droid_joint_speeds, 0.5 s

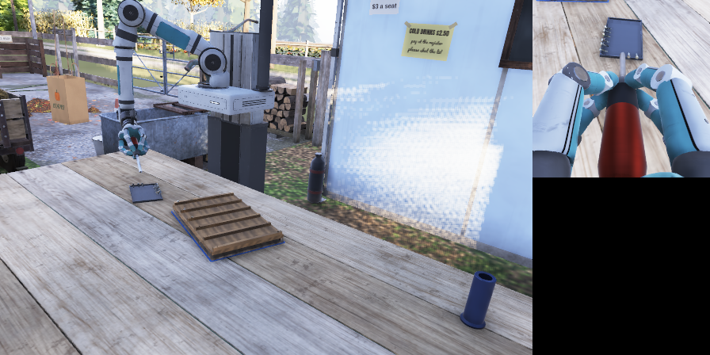R joints 40 55 123 74 68 -38, 433 -20 850, 37 84 -39, 45 -53 -71, 21, tips 0 -19 145, 19 -5 145, 11 15 145, -10 14 145, -16 -6 146. Torso joints 715. Base. Camera 1209 1268 1293, -73 -59 -34, -65 76 5

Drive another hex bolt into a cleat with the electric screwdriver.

[0.02, 0.12, -0.04, 0.04, -0.01, -0.05, 0.96, 0.000, 0.000, 0.000, 0.000, 0.000, 0.000, 0.000, 0.000, 0.000, 0.000, 0.000, 0.000, 0.000, 0.000, -0.002, 0.000, 0.000, 0.000, 0.000]
